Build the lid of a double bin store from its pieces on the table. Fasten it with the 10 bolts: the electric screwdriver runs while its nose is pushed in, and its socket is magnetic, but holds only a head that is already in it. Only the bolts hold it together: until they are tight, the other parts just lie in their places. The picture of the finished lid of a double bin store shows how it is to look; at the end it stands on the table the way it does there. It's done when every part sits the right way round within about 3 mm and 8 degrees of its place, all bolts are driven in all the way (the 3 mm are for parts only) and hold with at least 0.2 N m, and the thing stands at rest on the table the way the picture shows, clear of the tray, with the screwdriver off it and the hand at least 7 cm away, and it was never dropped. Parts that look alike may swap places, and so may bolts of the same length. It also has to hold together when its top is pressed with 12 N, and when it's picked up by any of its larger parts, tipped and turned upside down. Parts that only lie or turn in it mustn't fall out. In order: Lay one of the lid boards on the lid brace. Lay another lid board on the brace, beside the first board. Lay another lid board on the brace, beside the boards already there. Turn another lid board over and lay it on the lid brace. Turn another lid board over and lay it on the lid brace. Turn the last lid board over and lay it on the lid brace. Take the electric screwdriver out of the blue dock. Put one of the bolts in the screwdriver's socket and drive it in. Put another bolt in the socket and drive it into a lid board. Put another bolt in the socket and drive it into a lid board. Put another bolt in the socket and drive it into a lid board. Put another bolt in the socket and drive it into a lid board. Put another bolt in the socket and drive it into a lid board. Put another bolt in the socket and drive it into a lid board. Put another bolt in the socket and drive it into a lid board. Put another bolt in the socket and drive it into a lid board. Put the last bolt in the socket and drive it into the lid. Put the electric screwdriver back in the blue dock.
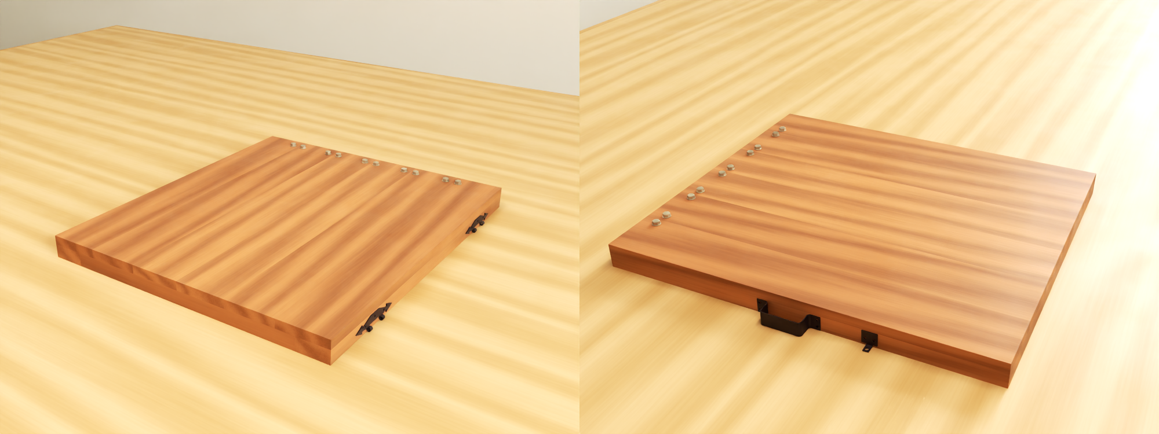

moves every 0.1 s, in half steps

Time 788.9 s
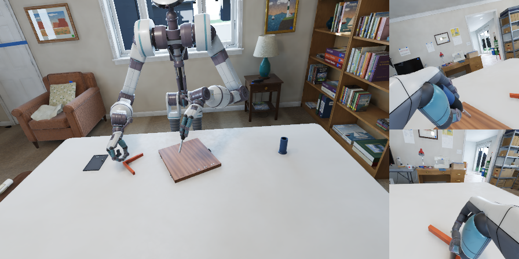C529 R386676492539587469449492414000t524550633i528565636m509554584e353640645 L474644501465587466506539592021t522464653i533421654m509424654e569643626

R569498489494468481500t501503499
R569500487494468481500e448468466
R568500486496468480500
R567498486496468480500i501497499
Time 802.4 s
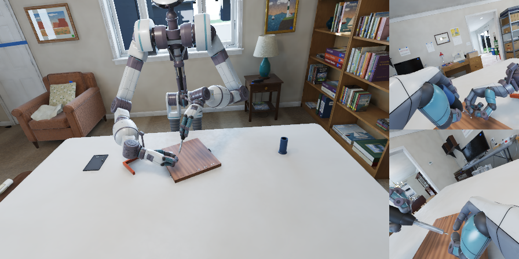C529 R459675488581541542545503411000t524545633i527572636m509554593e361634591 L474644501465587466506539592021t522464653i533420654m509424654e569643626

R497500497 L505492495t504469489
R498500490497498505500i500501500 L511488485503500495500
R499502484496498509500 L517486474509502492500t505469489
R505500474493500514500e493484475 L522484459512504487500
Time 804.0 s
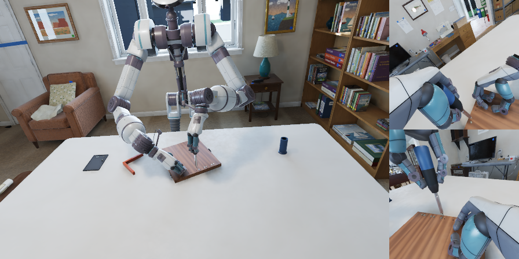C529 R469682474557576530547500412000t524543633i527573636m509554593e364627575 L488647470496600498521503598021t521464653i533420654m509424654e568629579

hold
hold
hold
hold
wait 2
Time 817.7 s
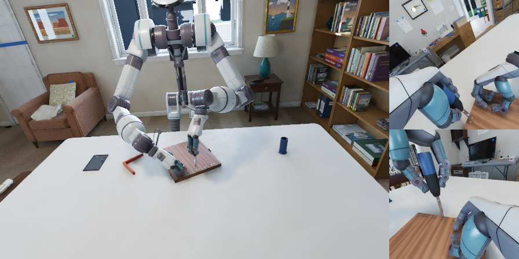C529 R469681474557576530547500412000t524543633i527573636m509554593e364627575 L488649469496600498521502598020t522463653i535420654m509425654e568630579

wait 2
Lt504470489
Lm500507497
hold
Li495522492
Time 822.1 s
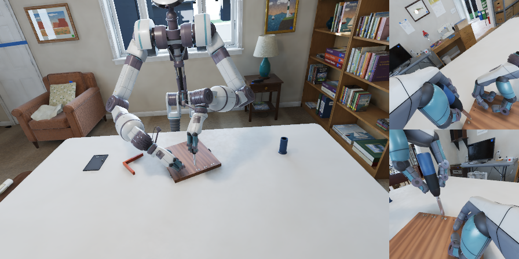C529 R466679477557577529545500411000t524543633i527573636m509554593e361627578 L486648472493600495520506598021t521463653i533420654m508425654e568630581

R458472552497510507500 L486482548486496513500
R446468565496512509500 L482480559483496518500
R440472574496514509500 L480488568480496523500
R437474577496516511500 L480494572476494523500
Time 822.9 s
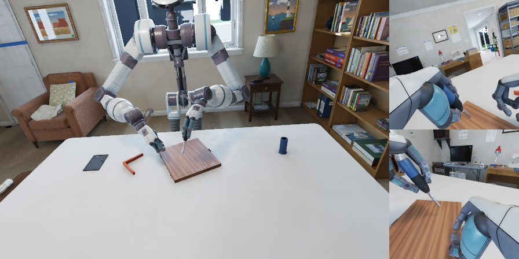C529 R438669507549587511523500403000t524543633i527573636m509554593e331620610 L477644498467589467508537593021t521463653i533420654m509425654e571642620

R423492569499516513500 L483502528493498508500
R420494568499516513500 L489502517497498503500
R418496564499516513500 L495500507
R416496559501516512500 Lm500507497
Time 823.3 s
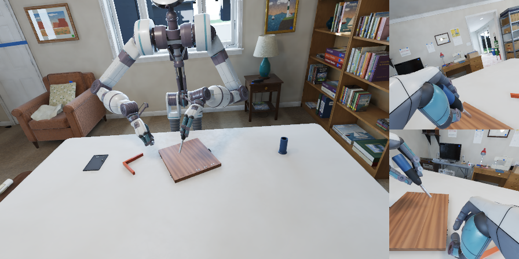C529 R421668521541591504511499401000t524543633i527573636m509554593e319612628 L475644501465587465506539592021t521463653i533420654m509425654e568644627

R413498553501516514500
R410502550501516514500
R407504544501516514500
R402504537501516514500e459426546
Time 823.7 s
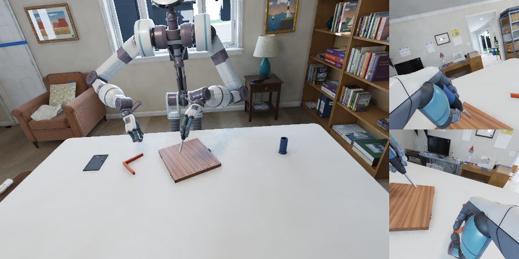C529 R401668531533595499498500400000t524543633i527573636m509554593e309598643 L475644501465587465506539592021t521463653i533420654m509425654e568644626

R400504529501516514500
R401502525503518514500
R400506519503518514500
R396506512503516514500
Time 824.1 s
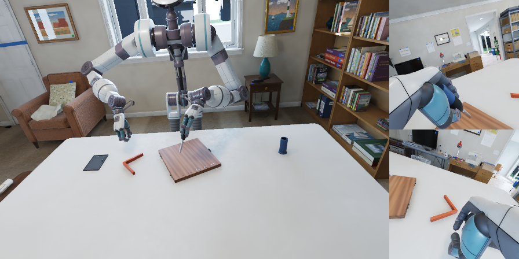C529 R379668536523597496486500401000t524543633i527573636m509554593e302583650 L475644501465587465506539592021t521463653i533420654m509425654e568643626

R395508504503516514500e477438507
R397510495503518514500
R397514489503518514500
R400514482505518513500e490474492
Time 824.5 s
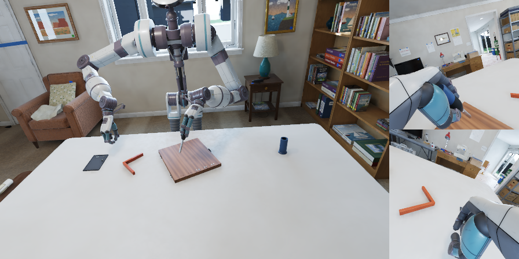C529 R356670534514599496473500404000t524543633i527573636m509554593e298571651 L475644501465587465506539592021t521463653i533420654m509425654e568644626

R401518478505518513500
R402522474505516513500
R408528472505516513500
R418532472502516512500 Lt505470489
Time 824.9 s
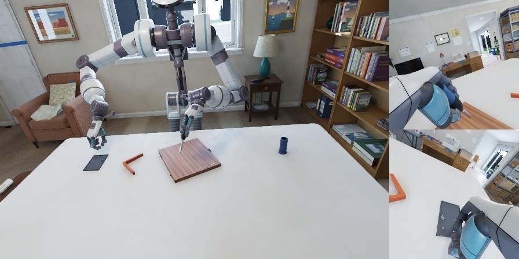C529 R335676528505600499461501408000t524543633i527573636m509554593e297571649 L475644501466587465506539592021t521463653i533420654m509425654e568644626

R434534479502512510500
R449528482502508508500
R471522488501506506500
R485516495
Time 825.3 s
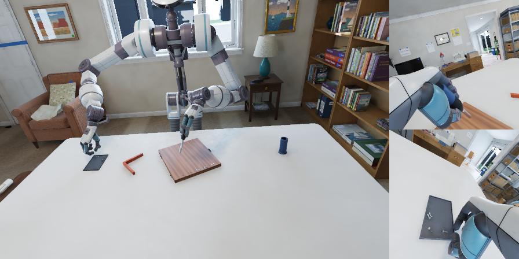C529 R326681525501600500456500410000t524543633i527573636m509554593e300578648 L475644501466587465506539592021t521463653i533420654m509425654e568644626

R494508499
hold
hold
hold
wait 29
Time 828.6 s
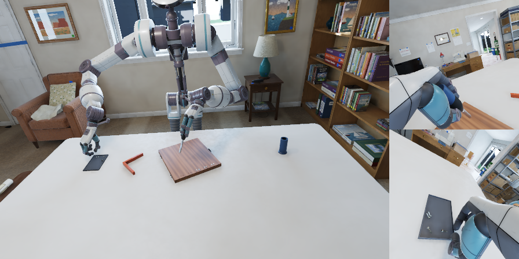C529 R325682525500600500456500410000t524543633i527573636m509554593e300579648 L475644501466587465506539592021t521463653i533420654m509425654e568644626

Li498522492
hold
hold
hold
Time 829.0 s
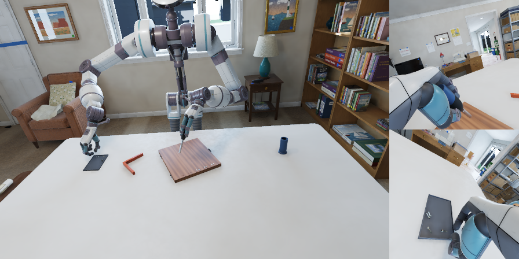C529 R325682525500600500456500410000t524543633i527573636m509554593e300579648 L475644501466587465506539592020t521463653i535420654m509425654e568644626

R502500500
R505502497500502500500
R507504496
R509504496500502500500e505512495 Lt506470489
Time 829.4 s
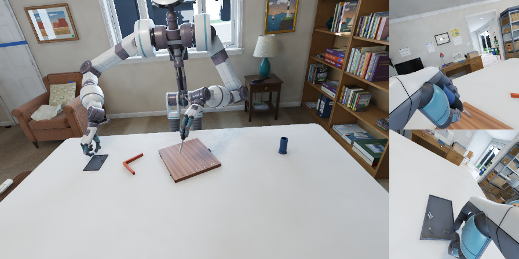C529 R326683525500600500455500411000t524543633i527573636m509554593e301581648 L475644501466587465506539592020t521463653i535420654m509424654e568644626

R511504494500502500500 Li495522492
R509504494500502500500
R510506498500502500500
R509504496498504500500
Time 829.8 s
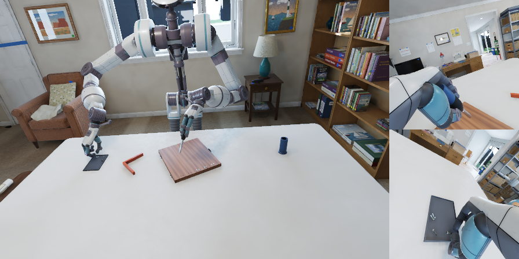C529 R328684524500600500454500411000t524543633i527573636m509554593e302584648 L475644501466587465506539592021t522463653i534420654m509425654e568644626

R509504496
R509506496500502500500
R509506496500502500500
R509506496500502500500
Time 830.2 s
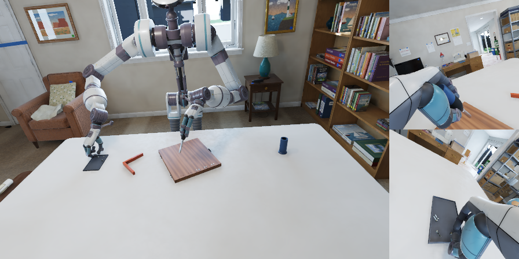C529 R330685523500600499452500412000t524543633i527573636m509554593e304588648 L475644501466587465506539592021t522463653i534420654m509425654e568644626

R505506497
R502508500
R500510500
R500510500
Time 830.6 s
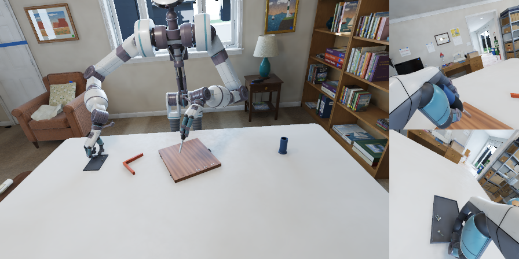C529 R331687522500600499452500412000t524543633i527573636m509554593e305590647 L475644501466587465506539592021t522463653i534420654m509425654e568644626

R500508500
R500506500
R499502496
R500500500
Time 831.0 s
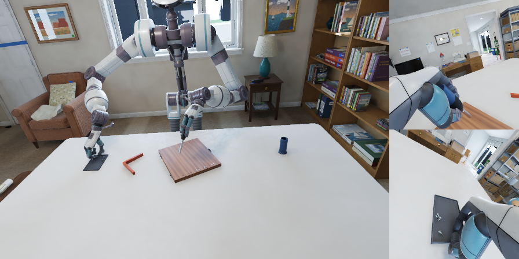C529 R331688522500600499452500412000t524543633i527573636m509554593e306592647 L475644501466587465506539592021t522463653i534420654m509425654e568643626

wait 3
Lm500506498
hold
hold
R497502497
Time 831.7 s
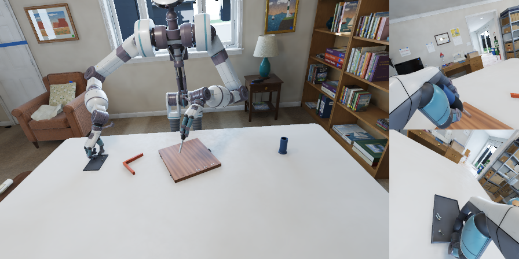C529 R331688522500600499452500412000t524544633i527573636m509554593e306591647 L475644501466587465506539592021t522463653i534420655m509425654e568644626

R494502491
R494502489
R494500489
R492498490
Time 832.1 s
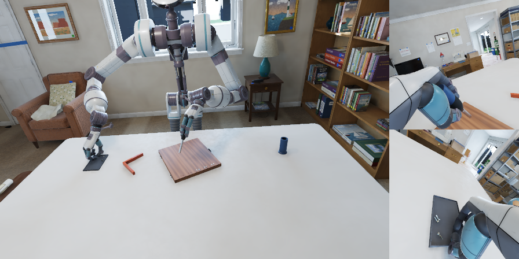C529 R330688520500600499452500412000t524544633i527573636m509554593e306592646 L475644501466587465506539592021t522463653i534420655m509425654e568644626

R490500490
hold
R498500498
R500490500
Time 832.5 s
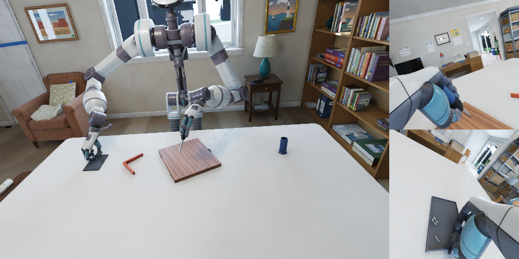C529 R328688519501600499452500412000t524544633i527573636m509554593e306593645 L475644501466587465506539592021t522463653i534420655m509425654e568644626

R498482502
R482476510
R462476522
R467482517
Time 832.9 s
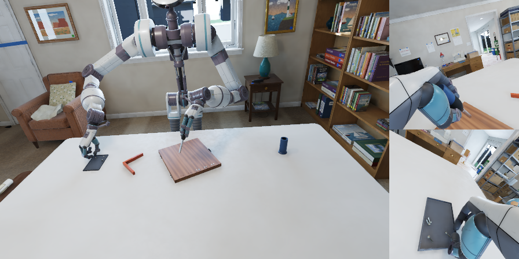C529 R324683521500600499452499413000t524544633i527573636m509554593e303586647 L475644501465587465506539592021t522463653i534420655m509425654e568643626

R488494509
hold
R500498498
hold
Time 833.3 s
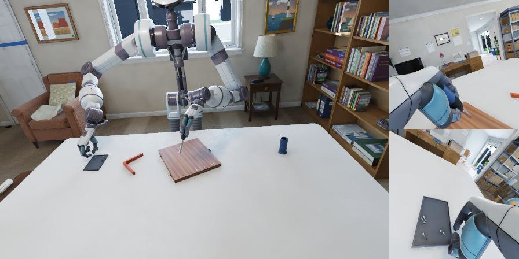C529 R323682522500600499452500412000t524544633i527573636m509554593e302583647 L475644501466587465506539592021t522463653i534420655m509425654e568644626

hold
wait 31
R502500500
R506502499500502500500
R509504496
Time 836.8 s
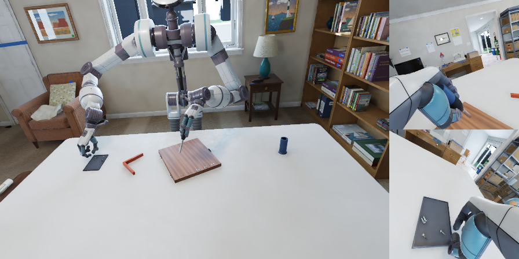C529 R323683522500600499451500413000t524544633i527573636m509554593e302584647 L475644501466587465506539592021t522463653i534420655m509425654e568643626

R509504496500502500500
R509504496500502500500
R511504496500502500500
R511502496500502502500
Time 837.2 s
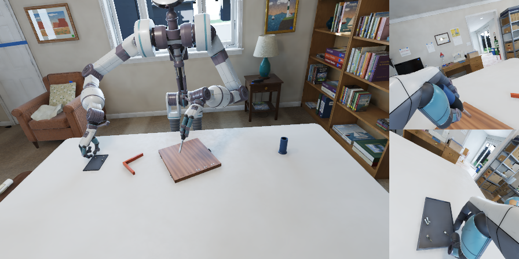C529 R325684521501600499450500413000t524544633i527573636m509554593e303587647 L475644501466587465506539592021t522463653i534420655m509425654e568644626

R509502496500502502500
R510504498500504500500
R510504498
R509504496500502500500
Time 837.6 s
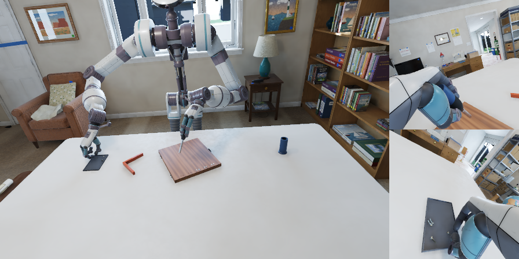C529 R327684520500600500448500415000t524544633i527573636m509554593e305591646 L475644501466587465506539592021t522463653i534420655m509425654e568644626

R509502496500502500500
R509504496500502500500
R509504496
R506508499
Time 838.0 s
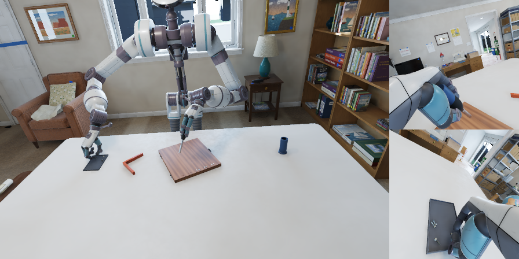C529 R330685519500600500447500415000t524544633i527573636m509554593e307594646 L475644501466587465506539592021t522463653i534420655m509425654e568644626

R500510500
R500510500
R500508500
R500506500
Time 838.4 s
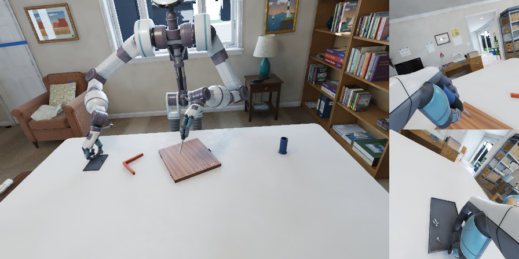C529 R330687519500600500447500415000t524544633i527573636m509554593e307595646 L475644501466587465506539592021t522463653i534420655m509425654e568644626

R500504500
R498502498
R497502497
R495500495
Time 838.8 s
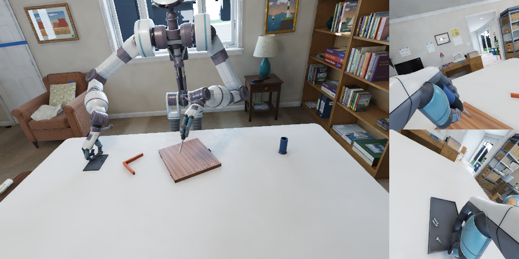C529 R329688519500600500447500415000t524544633i527573636m509554593e308596646 L475644501466587465506539592021t522463653i534420655m509425654e568643626

R495500495
R495500495
R495500497
R495500497
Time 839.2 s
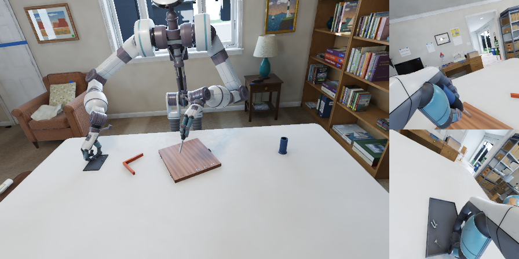C529 R328688518500600500447500415000t524544633i527573636m509554593e308596645 L475644501466587465506539592021t522463653i534420655m509425654e568644626

R496500499
Re497496497
R500498500
R500494500
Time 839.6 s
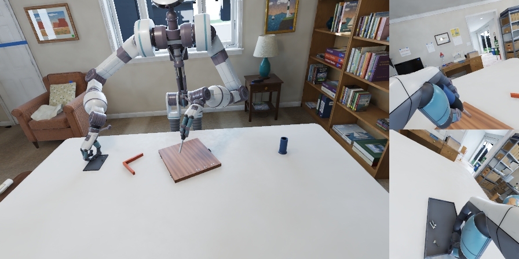C529 R328688517500600500447500415000t524544633i527573636m509554593e307595644 L475644501466587465506539592021t522463653i534420655m509425654e568644626

R500488500
R500488500
R498490502
R495492503
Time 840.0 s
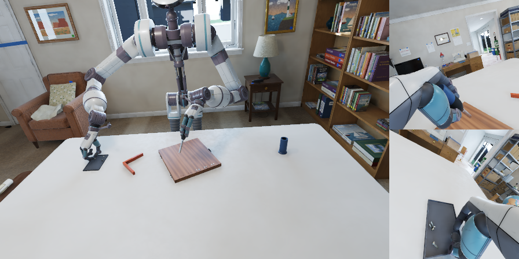C529 R328685518500600500447500415000t524544633i527573636m509554593e306594645 L475644501465587465506539592021t522463653i534420655m509425654e568644626

R491494504
R491494504
R491496506
R491496506
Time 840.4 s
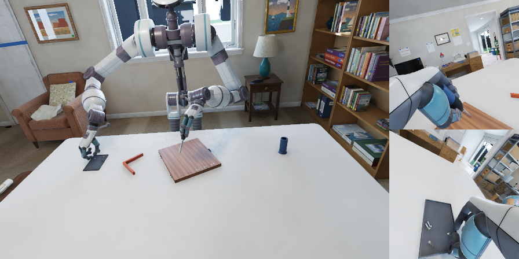C529 R326684518500600500447500415000t524544633i527573636m509554593e305591645 L475644501465587465506539592021t522463653i534420655m509425654e568644626

R491496506
R491494506
R491494506
R491496506
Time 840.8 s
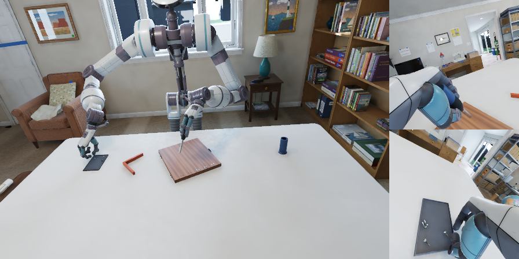C529 R324683520500600500447500415000t524544633i527573636m509554593e304588646 L475644501465587465506539592021t522463653i534420655m509425654e568644626

R491496506
R491494506
hold
R498498502
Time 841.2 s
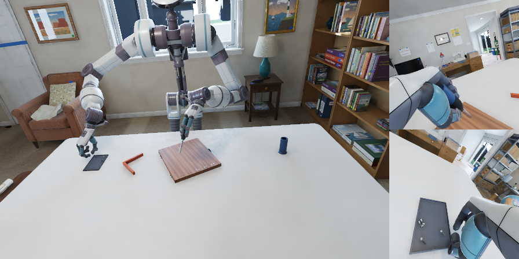C529 R322682521500600499447500415000t524544633i527573636m509554593e303586647 L475644501465587465506539592021t522463653i534420655m509425654e568644626

hold
hold
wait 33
R500500500500502500500t500501500
R500500502500504500500
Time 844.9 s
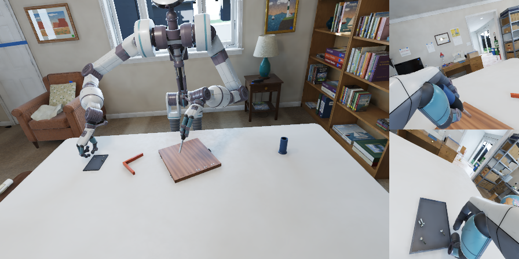C529 R322682521500600500447500415000t524544633i527573636m509554593e303586647 L475644501466587465506539592021t522463653i534420655m509425654e568644626

R501500506498506500500
R502500508497510503500
R504502507497518503500e512524510
R504502507495524503500
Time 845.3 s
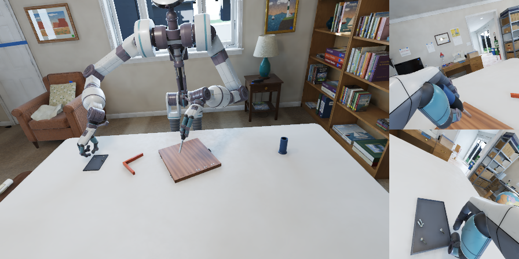C529 R322682522499600498440498420000t524544633i527573636m509554593e305589649 L475644501465587465506539592021t522463653i534420655m509425654e568644626

R504500507493528504500
R506500507493530504500
R506500507493530504500
R504502507493530504500
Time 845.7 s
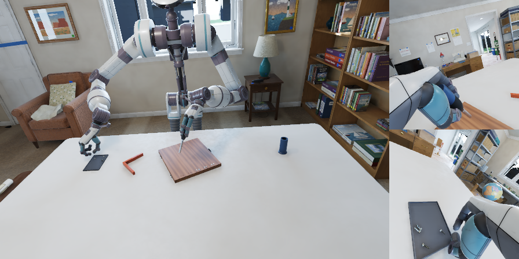C529 R323682524496600492424492436000t524544633i527573636m509554593e311600652 L475644501465587465506539592021t522463653i534420655m509425654e568644626

R504502507495530505500
R506502507495530505500e532544497
R506500507495526503500
R505500505495520503500
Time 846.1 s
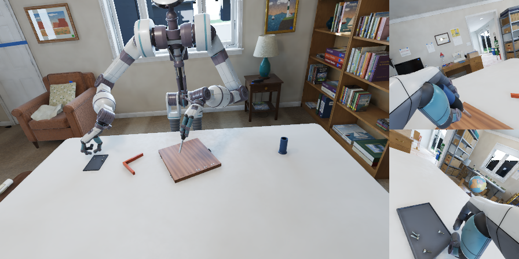C529 R324682525492599489412488454000t524544633i527573636m509554593e318609652 L475644501466587465506539592021t522463653i534420655m509425654e568643626

R503502505497514503500
R503502505498508502500
R503500503500504502500
R502502502
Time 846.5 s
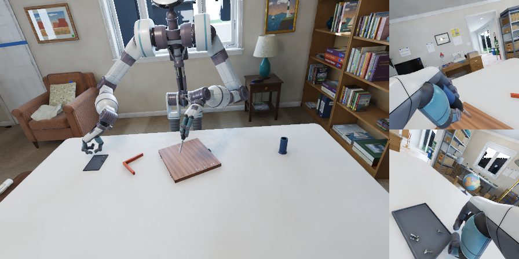C529 R324682526490599488409486461000t524544633i527573636m509554593e321612653 L475644501466587465506539592021t522463653i534420655m509425654e568643626

hold
hold
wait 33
R502500498
R503502493
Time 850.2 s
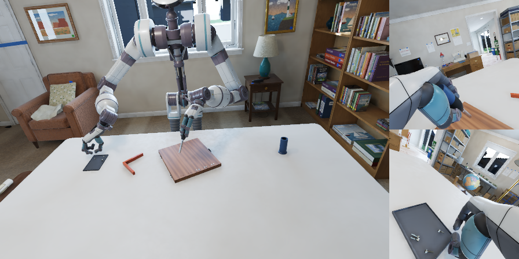C529 R325683526490599488409486461000t524544633i527573636m509554593e321613652 L475644501466587465506539592021t522463653i534420655m509425654e568643626

R504504491
R504504491
R504502489
R504502489
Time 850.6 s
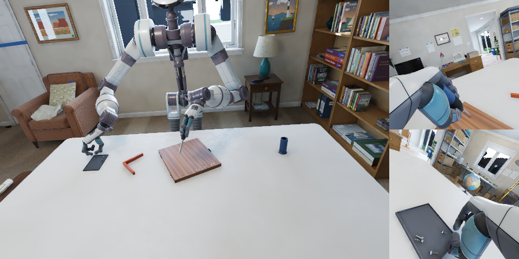C529 R326683523490599488409486461000t524544633i527573636m509554593e322615650 L475644501466587465506539592021t522463653i534420655m509425654e568643626

R504504491
R506504491
R506504491
R504504491
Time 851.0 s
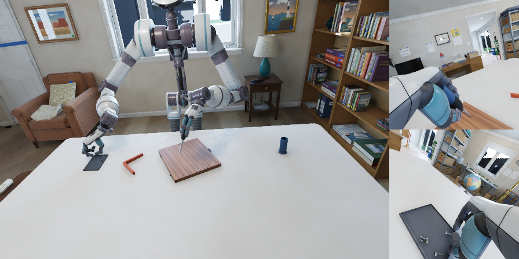C529 R327684521490599488409486461000t524544633i527573636m509554593e323616648 L475644501466587465506539592021t522463653i534420655m509425654e568643626

R504504491502500500500
R504502491
R503504493
R502508498
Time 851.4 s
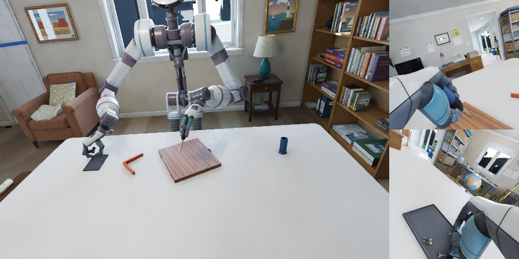C529 R327685520490599489409486461000t524544633i527573636m509554593e324618647 L475644501466587465506539592021t522463653i534420655m509425654e568643626

R500512500
R500512500
R500512500
R500512500
